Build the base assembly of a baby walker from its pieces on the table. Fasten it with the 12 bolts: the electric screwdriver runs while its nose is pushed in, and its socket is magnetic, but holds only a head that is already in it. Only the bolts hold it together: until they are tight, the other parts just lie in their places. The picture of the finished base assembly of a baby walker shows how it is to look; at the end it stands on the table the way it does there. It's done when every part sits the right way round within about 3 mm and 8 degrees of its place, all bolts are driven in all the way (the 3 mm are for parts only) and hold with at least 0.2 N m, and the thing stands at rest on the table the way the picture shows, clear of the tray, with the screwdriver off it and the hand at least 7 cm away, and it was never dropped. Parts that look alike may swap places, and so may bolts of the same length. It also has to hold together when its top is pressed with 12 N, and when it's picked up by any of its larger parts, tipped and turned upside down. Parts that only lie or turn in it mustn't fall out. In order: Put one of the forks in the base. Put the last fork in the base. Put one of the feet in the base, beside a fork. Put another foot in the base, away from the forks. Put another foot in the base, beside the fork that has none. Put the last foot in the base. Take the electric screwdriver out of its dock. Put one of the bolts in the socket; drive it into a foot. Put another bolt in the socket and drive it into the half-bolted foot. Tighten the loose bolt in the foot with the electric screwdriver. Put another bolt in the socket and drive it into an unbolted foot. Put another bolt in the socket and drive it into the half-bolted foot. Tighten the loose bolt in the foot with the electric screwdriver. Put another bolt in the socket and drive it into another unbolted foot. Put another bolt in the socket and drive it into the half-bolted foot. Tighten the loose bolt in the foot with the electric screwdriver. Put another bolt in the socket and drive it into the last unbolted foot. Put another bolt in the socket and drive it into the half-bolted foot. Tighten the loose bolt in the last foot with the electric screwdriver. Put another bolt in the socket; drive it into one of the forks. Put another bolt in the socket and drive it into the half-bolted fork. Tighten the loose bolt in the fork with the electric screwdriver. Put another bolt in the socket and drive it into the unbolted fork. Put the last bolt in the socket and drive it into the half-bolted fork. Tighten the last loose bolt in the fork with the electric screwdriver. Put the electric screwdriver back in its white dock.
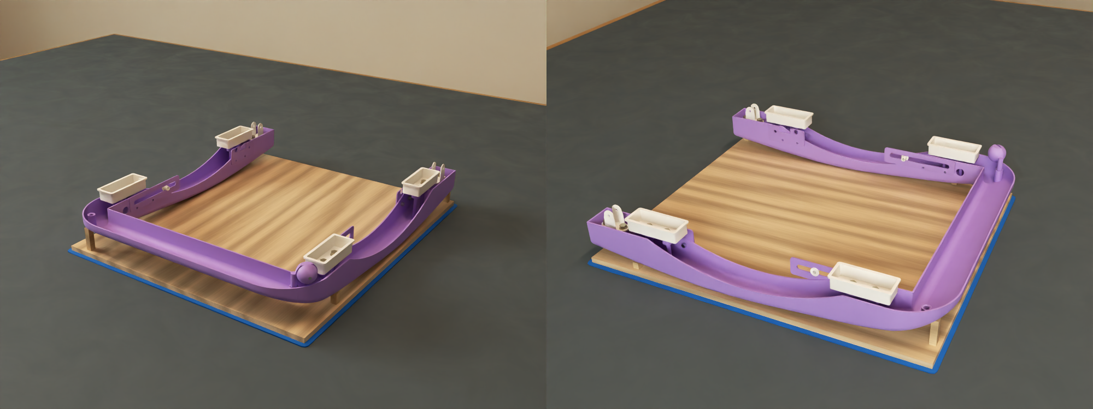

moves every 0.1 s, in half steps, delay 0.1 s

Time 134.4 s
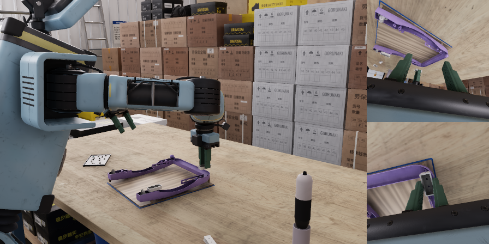C513 R514612552500600501556501417020e510537476 L441588603550581468553500585061e338544636

R476526483
R489522494498500501500
R496514500
R499508503
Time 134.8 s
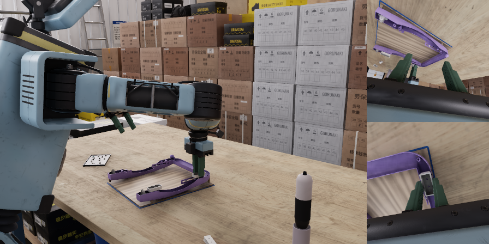C513 R510617549500600500556500417020e510539475 L441587603550581469553500585061e338544636

R500504500
hold
hold
hold
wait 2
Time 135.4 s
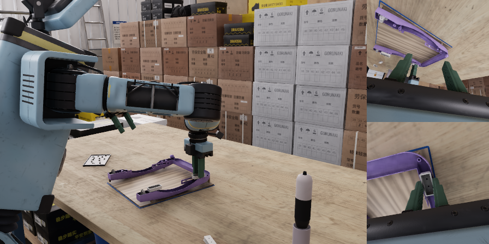C513 R510617549500600500556500417020e510539475 L441587603550581469553500585061e338544636

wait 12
R500502500500500500515
R500502500500500500512
hold
hold
hold
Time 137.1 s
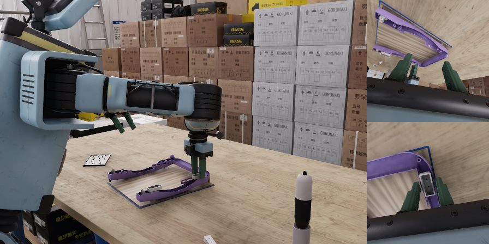C513 R510618549500600500556500417032e510539475 L441587603550581469553500585061e338544636

R500488500
R500474500e502480499
R500466500
R498468501
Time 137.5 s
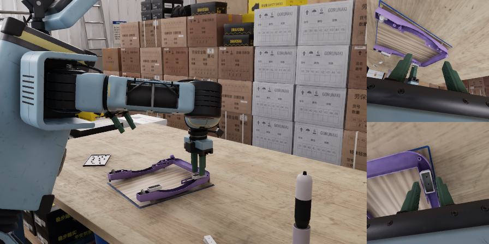C513 R510613549500600501556501417032e510536475 L441587603550581469553500585061e338543636

R497480499
R500490500
hold
hold
